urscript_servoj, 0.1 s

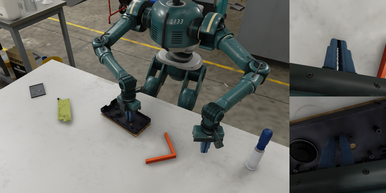R joints 78 8 -92 71 -101 83 -106, 502 8 24, 0 0 -100, 17 99 0, 9. L joints 76 56 -83 76 -97 84 -132, 522 392 51, 0 0 -100, 47 -88 0, 5. Torso joints 324. Base. Camera 1179 497 854, -66 -39 -64, -51 86 0
servoj([1.3558, 0.1347, -1.5979, 1.2398, -1.7589, 1.4465, -1.8564]) # right
rq_move(233) # right
servoj([1.3198, 0.9770, -1.4406, 1.3307, -1.6920, 1.4614, -2.2970]) # left
rq_move(244) # left
set_torso([0.324])
set_base([0.000, 0.000, 0.0000])

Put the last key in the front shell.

servoj([1.3643, 0.1368, -1.5931, 1.2479, -1.7534, 1.4551, -1.8522]) # right
rq_move(232) # right
servoj([1.3398, 0.9369, -1.4373, 1.3944, -1.6997, 1.4938, -2.2631]) # left
rq_move(255) # left
set_base([0.000, 0.000, 0.0001])
